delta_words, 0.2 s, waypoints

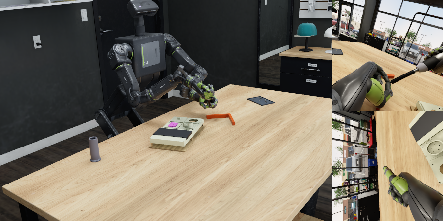R 226 513 1808, 97 -13 -21, -7 67 -74, 0, tips 66 95 80, 22 34 71, 5 29 65, -11 29 65, -28 40 72. L 203 662 1951, 13 45 -88, -97 24 -2, 0, tips 18 -39 105, 19 -52 108, 7 -44 68, -10 -42 60, -22 -40 54. Base. Camera 731, -2 32 95, 100 6 0

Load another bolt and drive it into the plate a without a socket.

R right 0 tipaway 0t498500500i500503495m500504493r500503496l500500499 L right 1 down 2 away 3t501497498i500502499m500500500r500500500l500500500
